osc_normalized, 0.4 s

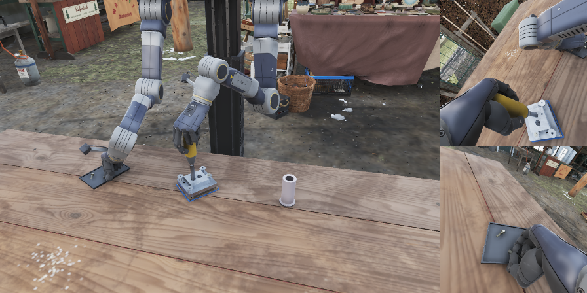R 502 -274 -1, 18 -19 -96, -73 -69 0, 0, tips 18 40 104, 19 55 106, 7 44 66, -10 41 60, -22 41 54. L 484 43 167, -3 4 -100, -87 50 5, 28, tips 17 -24 125, 23 -67 125, 6 -68 124, -10 -43 57, -22 -42 51. Base. Camera 1216 359 662, -81 -24 -54, -26 96 -4

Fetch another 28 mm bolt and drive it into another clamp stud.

[0.000, 0.000, 0.000, 0.000, 0.000, 0.000, 1.00, 0.000, 0.000, 0.000, 0.000, 0.000, 0.000, 0.000, 0.000, 0.000, 0.000, 0.000, 0.000, 0.000, 0.000, 0.000, 0.000, -0.007, 0.052, 0.000, 0.000, 0.000, 0.72, 0.000, 0.000, 0.000, 0.000, 0.000, 0.000, 0.000, 0.000, 0.000, 0.000, 0.000, 0.000, 0.000, 0.000, 0.000, 0.000, 0.000, 0.000]
